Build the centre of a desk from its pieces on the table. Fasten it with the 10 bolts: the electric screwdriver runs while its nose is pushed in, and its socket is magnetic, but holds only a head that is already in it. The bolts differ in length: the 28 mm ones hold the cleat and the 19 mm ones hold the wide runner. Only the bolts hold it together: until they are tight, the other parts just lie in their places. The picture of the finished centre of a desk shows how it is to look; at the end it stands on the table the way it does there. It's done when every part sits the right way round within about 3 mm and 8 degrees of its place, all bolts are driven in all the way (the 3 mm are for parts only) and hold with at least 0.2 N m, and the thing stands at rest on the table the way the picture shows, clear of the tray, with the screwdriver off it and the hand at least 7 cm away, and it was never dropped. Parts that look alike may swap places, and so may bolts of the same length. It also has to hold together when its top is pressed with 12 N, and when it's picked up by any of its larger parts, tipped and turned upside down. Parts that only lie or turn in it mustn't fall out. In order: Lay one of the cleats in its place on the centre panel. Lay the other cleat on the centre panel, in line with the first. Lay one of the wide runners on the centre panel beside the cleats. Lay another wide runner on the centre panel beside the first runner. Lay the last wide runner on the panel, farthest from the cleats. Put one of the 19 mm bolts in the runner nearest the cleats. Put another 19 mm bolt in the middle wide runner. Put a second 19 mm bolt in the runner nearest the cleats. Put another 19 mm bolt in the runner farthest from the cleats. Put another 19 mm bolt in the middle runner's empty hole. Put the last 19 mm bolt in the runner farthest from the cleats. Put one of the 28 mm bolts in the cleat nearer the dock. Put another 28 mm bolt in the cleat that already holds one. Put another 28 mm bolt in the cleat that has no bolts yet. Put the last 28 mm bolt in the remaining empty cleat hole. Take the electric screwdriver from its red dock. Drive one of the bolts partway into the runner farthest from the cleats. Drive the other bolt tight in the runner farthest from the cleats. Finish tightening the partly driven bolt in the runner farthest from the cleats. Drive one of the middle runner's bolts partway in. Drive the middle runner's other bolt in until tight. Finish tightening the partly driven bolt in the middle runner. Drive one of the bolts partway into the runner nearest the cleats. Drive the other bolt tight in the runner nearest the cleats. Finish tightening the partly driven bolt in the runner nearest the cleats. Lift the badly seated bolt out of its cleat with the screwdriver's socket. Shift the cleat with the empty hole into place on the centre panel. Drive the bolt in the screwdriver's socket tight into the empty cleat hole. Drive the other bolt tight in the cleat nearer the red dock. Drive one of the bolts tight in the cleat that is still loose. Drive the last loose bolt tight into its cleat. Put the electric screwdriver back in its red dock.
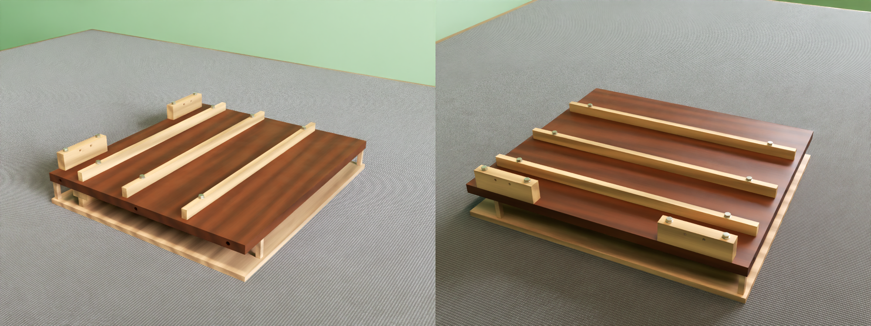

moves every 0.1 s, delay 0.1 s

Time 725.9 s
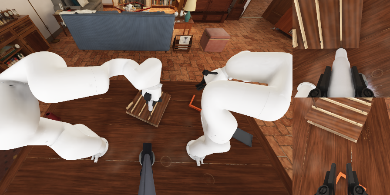C554 R590639372436577502503500600017e561562296 L507638340501600500589499455034e420558280

hold
L499504500
hold
hold
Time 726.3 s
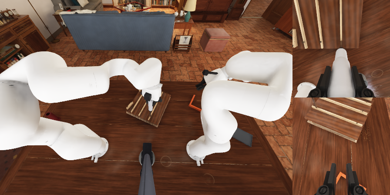C554 R590639372436577502503500600017e561562296 L507638340501600500589499455034e420558280

L499504499
hold
hold
L499504500
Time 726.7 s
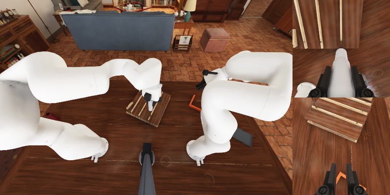C554 R590639372436577502503500600017e561562296 L507638340501600500589499455034e420558280

L499505500
hold
hold
hold
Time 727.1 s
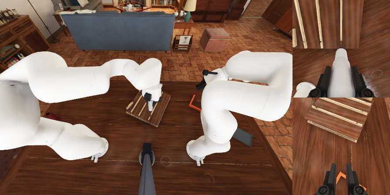C554 R590639372436577502503500600017e561562296 L507638340501600500590499456034e420558280

hold
hold
hold
hold
hold
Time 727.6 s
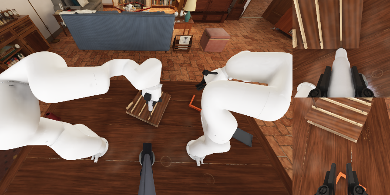C554 R590639372436577502503500600017e561562296 L507638340501600500589499455034e420558280

hold
hold
hold
hold
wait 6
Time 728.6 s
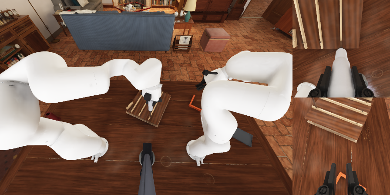C554 R590639372436577502503500600017e561562296 L507638340501600500589499455034e420558280

hold
hold
hold
hold
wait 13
